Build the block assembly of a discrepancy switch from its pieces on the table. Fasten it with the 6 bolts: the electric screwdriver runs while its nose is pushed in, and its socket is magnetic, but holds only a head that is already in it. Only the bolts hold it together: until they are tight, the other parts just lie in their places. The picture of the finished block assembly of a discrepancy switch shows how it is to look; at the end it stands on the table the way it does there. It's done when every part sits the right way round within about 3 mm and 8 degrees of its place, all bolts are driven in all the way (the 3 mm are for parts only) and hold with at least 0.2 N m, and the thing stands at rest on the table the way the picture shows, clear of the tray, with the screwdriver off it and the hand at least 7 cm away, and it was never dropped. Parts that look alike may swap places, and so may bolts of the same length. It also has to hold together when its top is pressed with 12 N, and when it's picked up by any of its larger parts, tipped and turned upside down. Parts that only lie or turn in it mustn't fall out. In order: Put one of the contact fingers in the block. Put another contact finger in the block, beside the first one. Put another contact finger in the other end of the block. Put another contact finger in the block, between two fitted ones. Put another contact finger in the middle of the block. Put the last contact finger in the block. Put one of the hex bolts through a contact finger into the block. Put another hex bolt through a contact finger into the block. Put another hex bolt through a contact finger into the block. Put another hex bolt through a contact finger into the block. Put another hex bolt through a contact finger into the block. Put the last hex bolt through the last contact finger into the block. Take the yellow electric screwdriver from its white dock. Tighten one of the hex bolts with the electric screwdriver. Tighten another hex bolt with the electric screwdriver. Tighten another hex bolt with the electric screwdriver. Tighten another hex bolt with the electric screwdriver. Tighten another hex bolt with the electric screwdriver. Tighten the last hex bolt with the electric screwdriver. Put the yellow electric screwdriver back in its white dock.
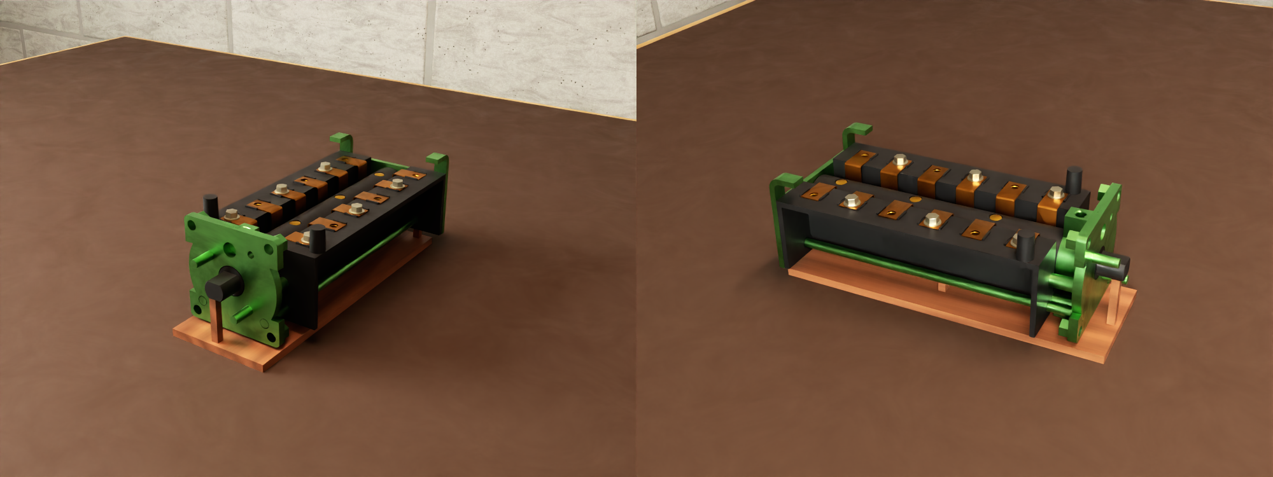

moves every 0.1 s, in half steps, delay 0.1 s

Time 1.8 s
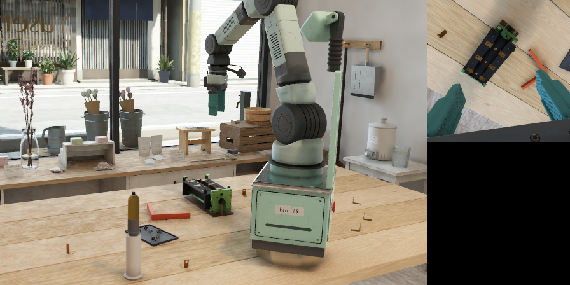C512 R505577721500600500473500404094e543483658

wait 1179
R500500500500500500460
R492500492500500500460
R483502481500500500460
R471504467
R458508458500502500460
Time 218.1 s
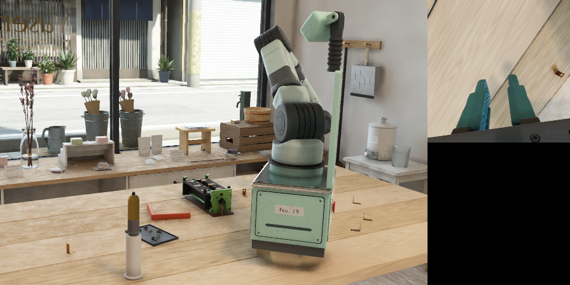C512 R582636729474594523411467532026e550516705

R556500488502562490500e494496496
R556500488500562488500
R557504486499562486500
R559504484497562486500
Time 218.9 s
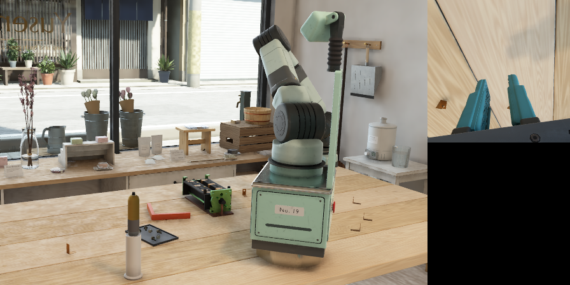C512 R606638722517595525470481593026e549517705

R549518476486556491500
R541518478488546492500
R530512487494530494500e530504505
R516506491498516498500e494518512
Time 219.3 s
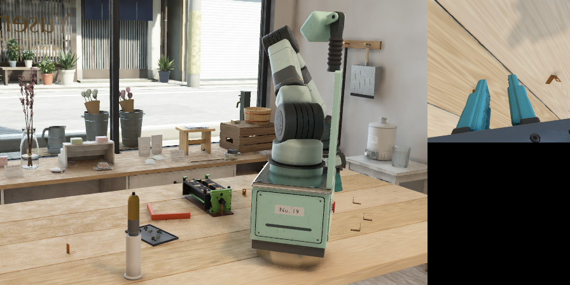C512 R616642718529595507505491599026e557517706

R514514491498510498500e512512510
R514524493498508498500e590484486
R512514494498510498500e650456456
R510492494496510500500e638456442
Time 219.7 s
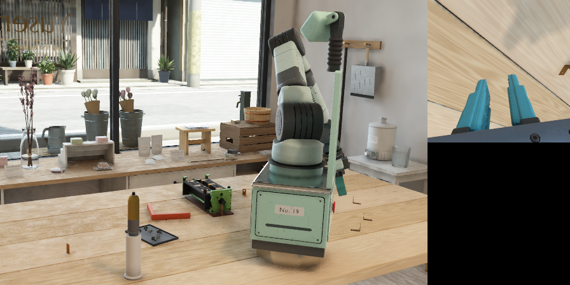C512 R619646716531595503513492599026e574514703

R510490494496510500500e577478463
R508502492496510500500
R508508494496510500500
R510508494498510500500
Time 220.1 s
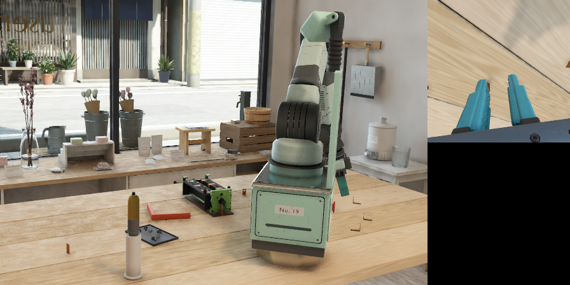C512 R621645715532595498521495598026e586512698

R512508492498510498500
R520514487496512498500
R537526475494518498500
R545534464494520498500
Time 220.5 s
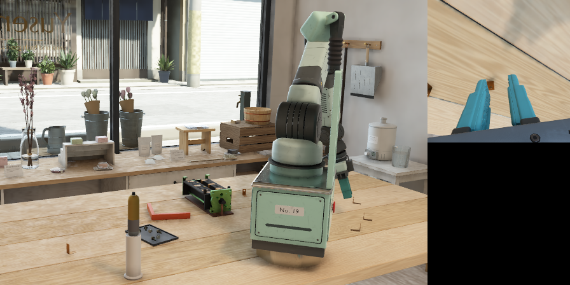C512 R625648712532594493530497595026e590515699

R539534466496514498500
R527528475498506500500
R514524487
R506518494
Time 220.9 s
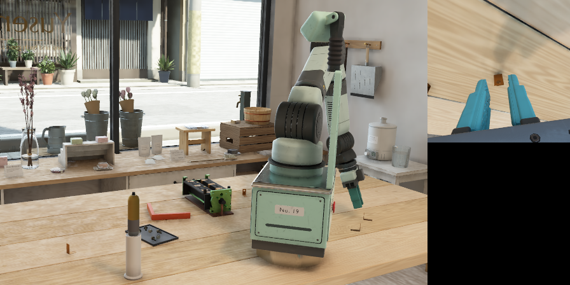C512 R632654706532594487538500593026e594522702

hold
hold
hold
hold
hold
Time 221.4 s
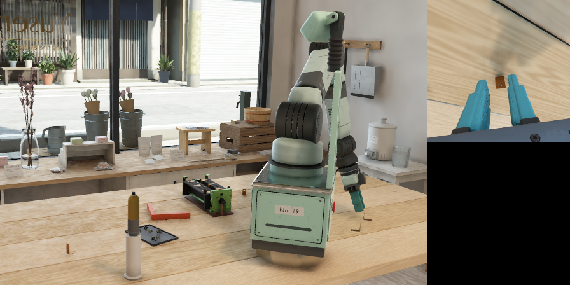C512 R633656705532594487537500593026e593523703

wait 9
R500502500500502500493
R502508500
R502514500
R500516500
R500516500
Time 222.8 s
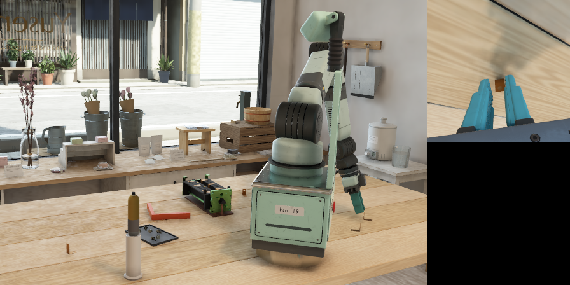C512 R633658705532594487538500592019e592525704

R502514502500502500500
R500512502
R500510500
R500508500
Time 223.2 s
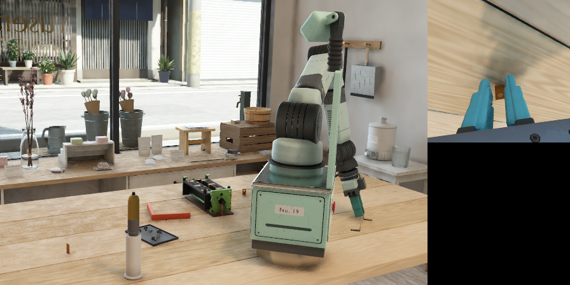C512 R633661705532594487539500592019e592528706

R502508500
R502506500
hold
hold
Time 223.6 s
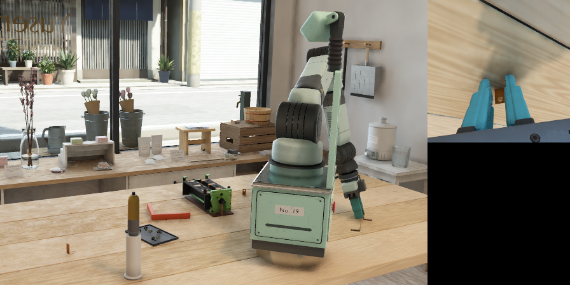C512 R633662706532594487539500592019e592529707

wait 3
R500500500500502500497
hold
R500500500500500500497
hold
R500502500500500500497
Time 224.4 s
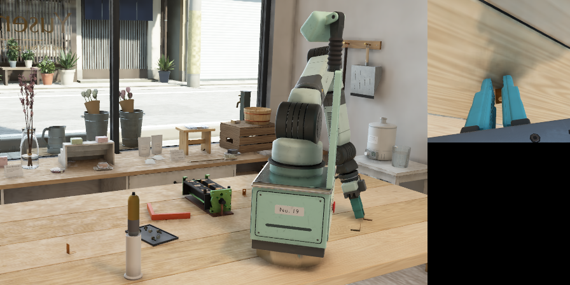C512 R633662706532594487540500592014e592529707

hold
R500500500
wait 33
R498492500
R498478502
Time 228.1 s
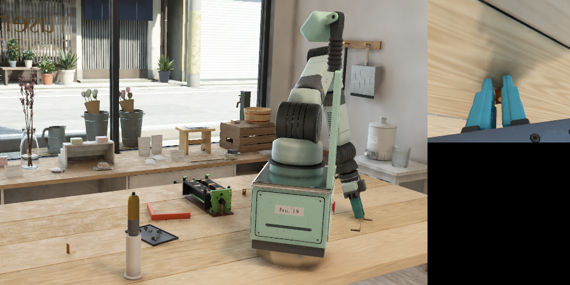C512 R633662706532594487540500592013e592528706

R488464512
R475454527500498500500e509454468
R462444540500494500500
R454436546500492500500
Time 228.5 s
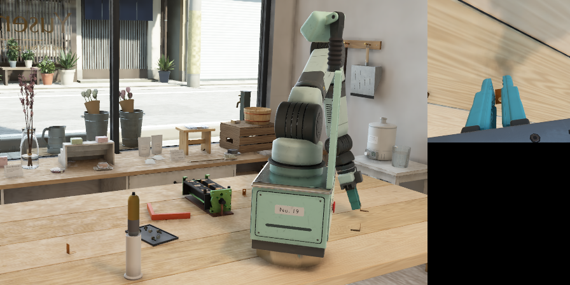C512 R628652711532594487538500593013e593519700

R444434552500490500500
R438440552498486500500e475458475
R430448555500482500500
R422458557500480500500e466476493
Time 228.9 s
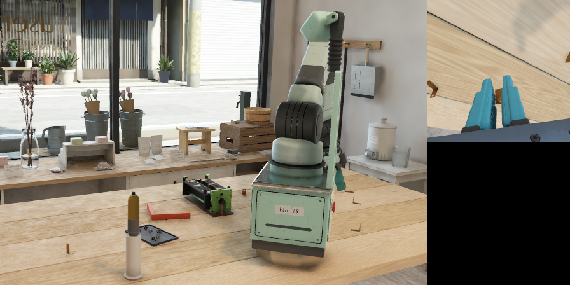C512 R615639722533594491528500596013e587509695

R418472555500478502500
R412480554500478506500
R406486550503478518500e494496498
R402492544503478532500
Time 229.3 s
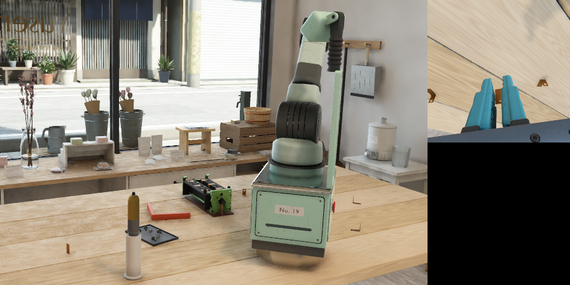C512 R596634733529596496512500599013e581507695

R399496538504478544500e561510486
R397496532502478552500
R395494528500478558500
R393494522496478560500e604562494
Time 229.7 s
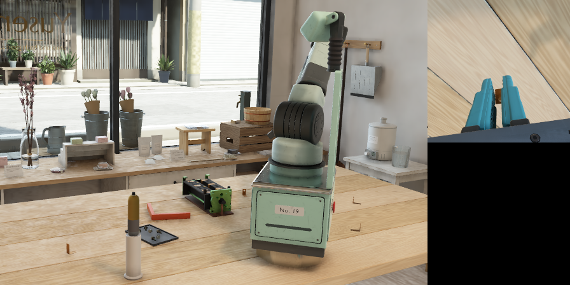C512 R573633741494600499495500600013e596511693

R393494516494478562500
R394492512492480562500
R394492506490480560500e573614517
R396496498488478559500
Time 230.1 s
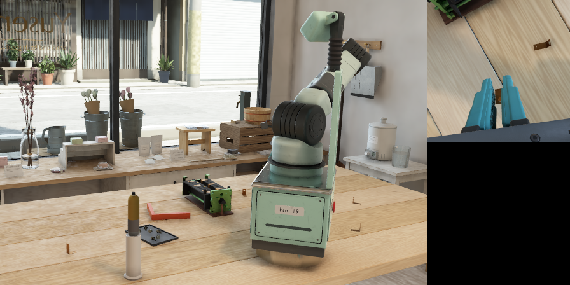C512 R550631743453587489479500598013e614531695

R396500492484478559500
R399502488482480557500
R399504484480482557500e499644532
R403506482482484551500
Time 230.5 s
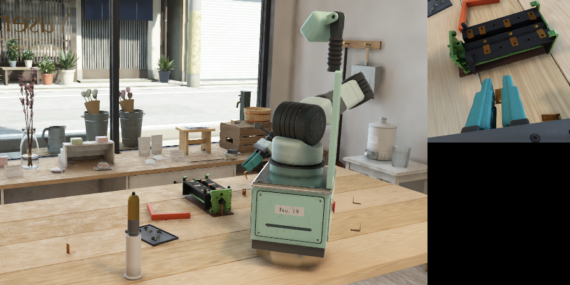C512 R528631741424558470464501593013e618559702

R411508480484488541500
R421508479487492529500e471580519
R435508479493496518500
R449508480496498510500
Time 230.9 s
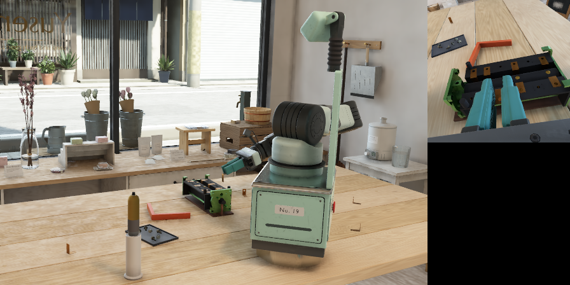C512 R511633736416536460457500590013e612577706

R463510485
R478514493
R492512496
hold
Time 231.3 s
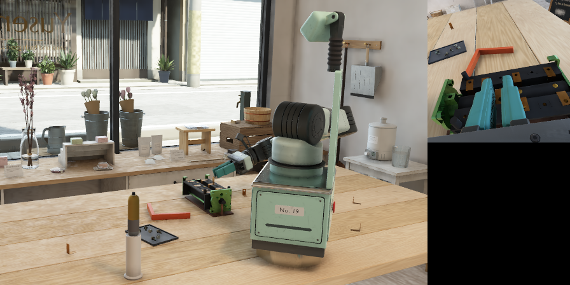C512 R505635734415534459457500590013e609580708

R500502500
hold
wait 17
R500506500498500504500
R500514498496500506500
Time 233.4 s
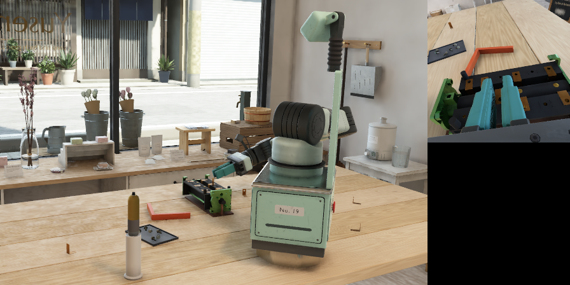C512 R505636734415533459457500590013e609581708

R502518498
R502518498
R500516500500500502500
R500516500
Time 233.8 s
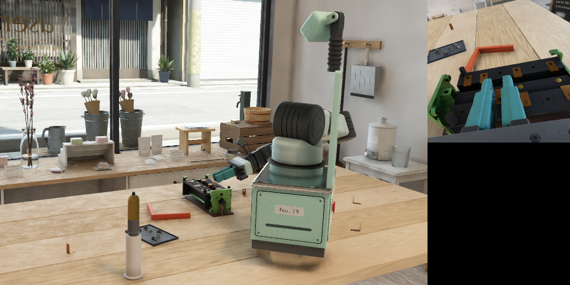C512 R505640734414531459457500590013e608585707

R500514500
R498512500
R498510498
R498508498
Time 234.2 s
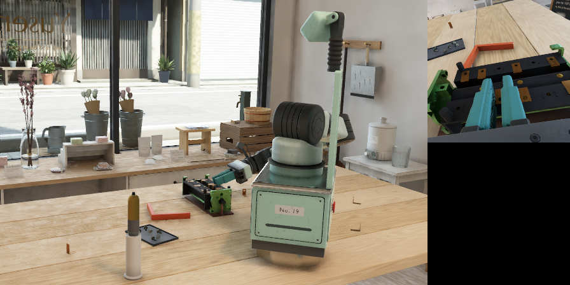C512 R505642734414531459457500590013e608587707

hold
hold
hold
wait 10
R500500500500500500506
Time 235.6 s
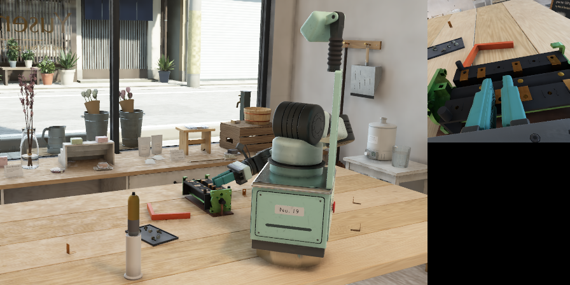C512 R505643734414531459457500590013e607587707

hold
hold
hold
hold
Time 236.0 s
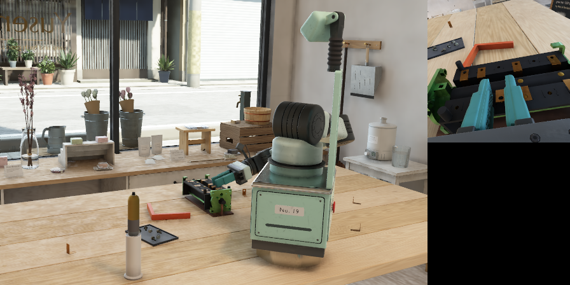C512 R505643734414531459457500590019e607587707

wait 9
R500494500502500496500
R498488500504500492500e504478502
R498488498507500482500
R496496498513500471500
R494500498518500461500
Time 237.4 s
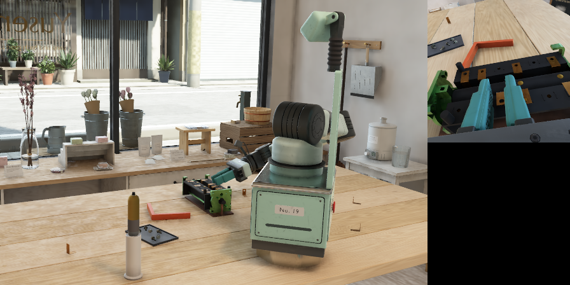C512 R505641733418541461457500590019e607577709

R492500496522500455500
R494500496524500451500
R494502496524498449500e415364515
R494504496526498447500
